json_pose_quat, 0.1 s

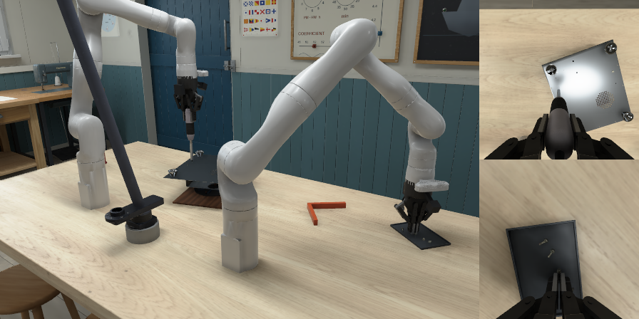R 473 -659 30, 0 0 -100, -70 72 0, 2. L 382 152 292, -1 0 -100, 0 -100 0, 31. Camera -679 -907 599, 75 58 -31, 61 -79 -2
{"right": {"position": [0.473, -0.659, 0.030], "rotation": [0.000, 0.376, -0.927, -0.001], "gripper": 0.002}, "left": {"position": [0.382, 0.152, 0.292], "rotation": [0.000, -1.000, 0.001, 0.003], "gripper": 0.031}}

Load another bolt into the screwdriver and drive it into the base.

{"right": {"position": [0.473, -0.653, 0.046], "rotation": [-0.005, 0.396, -0.918, -0.008], "gripper": 0.001}, "left": {"position": [0.381, 0.152, 0.293], "rotation": [0.001, -1.000, 0.000, 0.002], "gripper": 0.021}}
